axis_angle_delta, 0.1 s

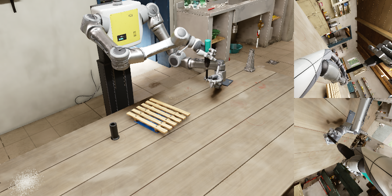R 751 158 328, 96 13 -26, -25 84 -49, 0, tips 25 83 120, 25 78 91, 6 49 78, -12 46 76. L 692 164 176, -19 -94 27, -98 21 3, 0, tips 19 -45 122, 20 -56 123, 7 -49 68, -11 -46 60. Base. Camera 1603 -912 876, -71 50 -50, 61 79 -7

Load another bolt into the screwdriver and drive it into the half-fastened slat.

right position: 0.1 -0.3 0.1; rotation: 0.26 0.96 -0.09 0.5; thumb: 0.3 1.3 -1.1; index: 0.0 -0.3 -0.3; middle: 0.0 0.0 -0.4; ring: 0.0 0.1 -0.3
left position: 0.0 0.0 0.0; thumb: 0.4 -0.7 -0.3; index: 0.1 0.8 -0.5; ring: 0.0 0.0 0.0
base: 0.0 0.0 0.0
